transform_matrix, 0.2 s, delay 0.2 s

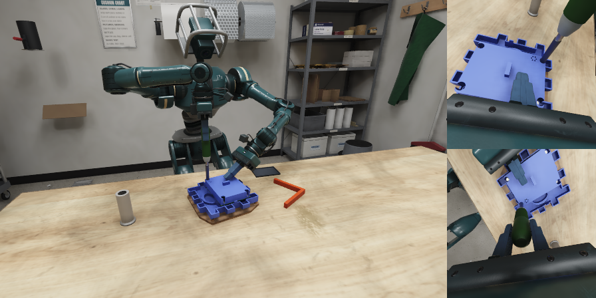R 470 -165 235, 0 0 -100, 95 -32 0, 30. L 512 -102 78, 1 -80 -60, -100 0 -1, 0. Base. Camera 1174 -435 466, -84 41 -35, 44 90 -2
right matrix: 0.321 0.947 -0.001 0.470 0.947 -0.321 -0.001 -0.165 -0.001 -0.001 -1.000 0.235; gripper: 0.030
left matrix: -0.003 -1.000 0.005 0.512 -0.600 -0.002 -0.800 -0.102 0.800 -0.006 -0.600 0.078; gripper: 0.000
base: 0.000 0.000 0.000

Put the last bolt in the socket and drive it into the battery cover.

right matrix: 0.321 0.947 -0.002 0.471 0.947 -0.321 0.000 -0.164 -0.001 -0.002 -1.000 0.233; gripper: 0.000
left matrix: -0.001 -1.000 0.003 0.512 -0.607 -0.002 -0.795 -0.101 0.795 -0.003 -0.607 0.073
